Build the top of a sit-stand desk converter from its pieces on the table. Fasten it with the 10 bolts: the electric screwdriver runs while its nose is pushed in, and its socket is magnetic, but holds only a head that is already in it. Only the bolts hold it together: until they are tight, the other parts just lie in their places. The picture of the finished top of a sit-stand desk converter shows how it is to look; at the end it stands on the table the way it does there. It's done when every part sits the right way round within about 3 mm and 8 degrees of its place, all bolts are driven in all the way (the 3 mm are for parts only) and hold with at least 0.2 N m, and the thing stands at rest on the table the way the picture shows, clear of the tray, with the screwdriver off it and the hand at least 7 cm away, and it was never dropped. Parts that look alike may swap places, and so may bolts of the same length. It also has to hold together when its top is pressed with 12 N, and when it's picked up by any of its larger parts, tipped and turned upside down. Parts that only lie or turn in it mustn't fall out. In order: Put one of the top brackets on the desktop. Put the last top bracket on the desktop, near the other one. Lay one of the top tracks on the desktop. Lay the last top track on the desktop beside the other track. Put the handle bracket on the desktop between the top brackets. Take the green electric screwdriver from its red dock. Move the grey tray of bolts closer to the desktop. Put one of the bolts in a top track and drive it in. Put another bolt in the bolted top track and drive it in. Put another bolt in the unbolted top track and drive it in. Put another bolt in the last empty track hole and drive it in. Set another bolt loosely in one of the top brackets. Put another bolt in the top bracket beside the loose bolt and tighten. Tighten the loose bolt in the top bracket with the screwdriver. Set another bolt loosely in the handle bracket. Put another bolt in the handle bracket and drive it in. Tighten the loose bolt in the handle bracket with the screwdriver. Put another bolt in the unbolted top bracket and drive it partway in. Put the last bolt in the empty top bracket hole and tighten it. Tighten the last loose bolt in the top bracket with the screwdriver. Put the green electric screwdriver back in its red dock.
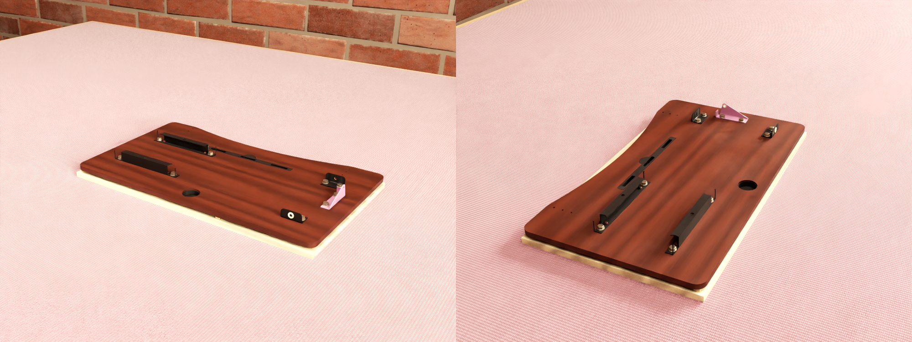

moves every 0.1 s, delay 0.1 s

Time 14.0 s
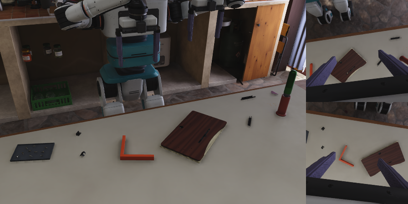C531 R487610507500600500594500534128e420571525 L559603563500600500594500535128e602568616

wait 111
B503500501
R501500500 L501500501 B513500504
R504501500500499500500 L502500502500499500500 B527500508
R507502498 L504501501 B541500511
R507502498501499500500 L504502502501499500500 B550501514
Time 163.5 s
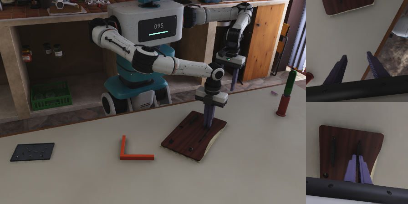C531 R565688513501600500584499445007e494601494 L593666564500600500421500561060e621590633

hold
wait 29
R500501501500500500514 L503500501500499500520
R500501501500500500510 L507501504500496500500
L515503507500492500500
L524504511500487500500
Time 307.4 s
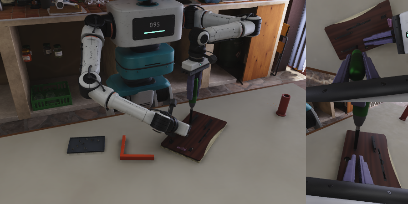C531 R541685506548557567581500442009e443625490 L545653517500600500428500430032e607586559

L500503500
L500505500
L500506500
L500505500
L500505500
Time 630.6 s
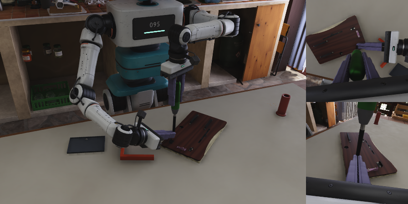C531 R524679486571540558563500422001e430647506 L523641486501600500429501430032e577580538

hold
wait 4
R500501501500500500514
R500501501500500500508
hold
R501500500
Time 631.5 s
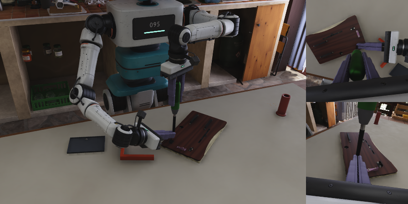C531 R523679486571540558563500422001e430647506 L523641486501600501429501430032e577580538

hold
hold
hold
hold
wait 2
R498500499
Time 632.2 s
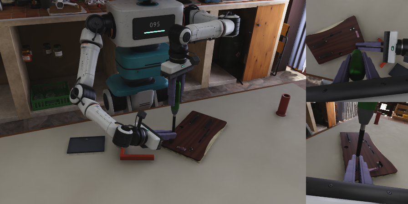C531 R524679486571540558563500423008e430647506 L523641486500600500429500430032e577580538

R497501498
R495501496
R493501493
R494502490
R498502487
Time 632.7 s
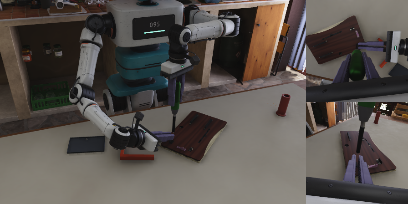C531 R521680483571540558563500422008e430646505 L523641486500600500429500430032e577580538

R504502487499500501500
R510503490498500502500 L500501501
R516503495497500503500 L500503501
R520503500496500505500 L501506501
R522504503495500506500e514500500 L500508501
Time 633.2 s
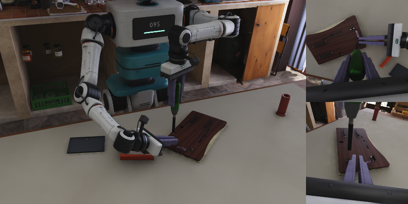C531 R526681478569544557563500423008e436642501 L523643486500600500429500430032e577581538

R522504506494500506500 L500509501
R519505507495500506500 L500509501
R515505506496501505500 L500508501
R511505504497501503500 L500506500
R506505502498500502500 L500504500
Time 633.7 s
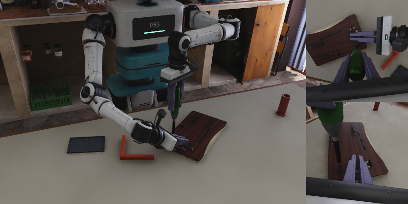C531 R536684481564556552563500422008e442642501 L523648487500600500429500430032e578583538

R503505501 L500502500
R501504501 L500501500
R500503501
R499503500
hold
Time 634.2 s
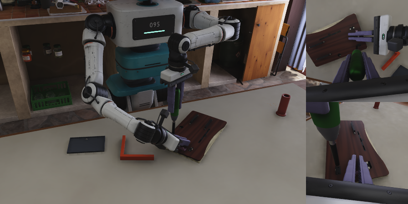C531 R538685481564557552563500423008e444642501 L523649487500600500429500430032e578584538

hold
hold
hold
hold
hold
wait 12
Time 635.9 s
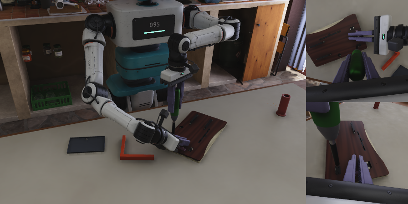C531 R538685481564557552563500423008e444642501 L523649487500600500429500430032e578584538

hold
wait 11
L500500500
hold
L500501500
L500502500
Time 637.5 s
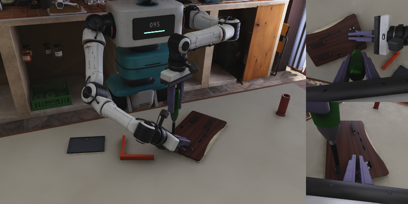C531 R538685481564557552563500423008e444642501 L523649487500600500429500430032e578584538

L501502500
L501502500
L500502500
hold
L500501500
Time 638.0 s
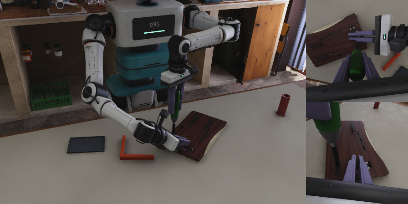C531 R538685481564557552563500423008e444642501 L523651487500600500429500430032e578585538

L500501500
L500501500
L500501500
L500501500
L500501500
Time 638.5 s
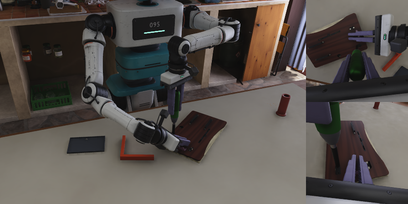C531 R538685481564557552563500423008e444642501 L523652487500600500429500430032e578586538

L500502500
hold
L500503500
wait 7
L500502499
L500501499
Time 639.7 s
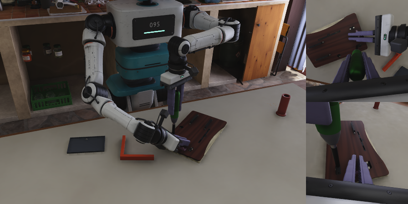C531 R538685481564557552563500423008e444642501 L523652487500600500429500430032e578586538

L500500500
L500500500
L500499500
hold
hold
L500499499
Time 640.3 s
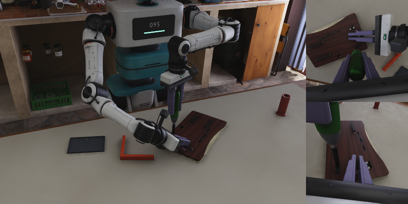C531 R538685481564557552563500423008e444642501 L523652487500600500429500430032e578586538

hold
L500500500
L500501500
hold
L500501500
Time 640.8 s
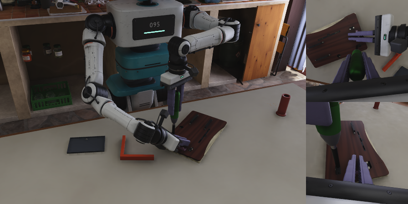C531 R538685481564557552563500423008e444642501 L523652486500600500429500430032e578586538

hold
L500500500
hold
hold
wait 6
L500500500
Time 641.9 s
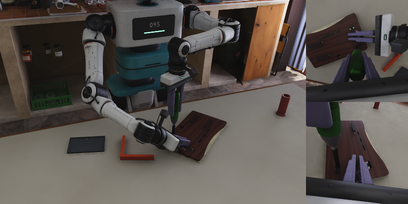C531 R538685481564557552563500423008e444642501 L523653487500600500429500430032e578586538

L500501500
L500502500
L500503500
L500504500
L500505500
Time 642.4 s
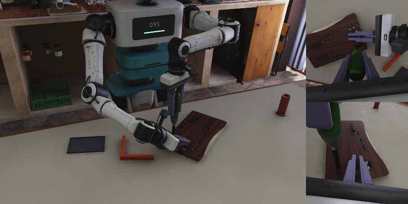C531 R538685481564557552563500423008e444642501 L523653487500600499429500430032e578586538

L500505500
hold
hold
hold
L500504500
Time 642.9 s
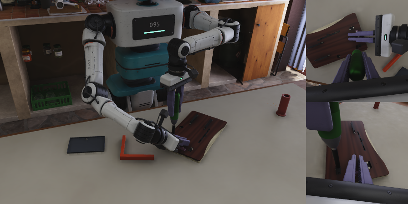C531 R538685481564557552563500423008e444642501 L523654487500600499429500430032e578586538

hold
hold
hold
hold
hold
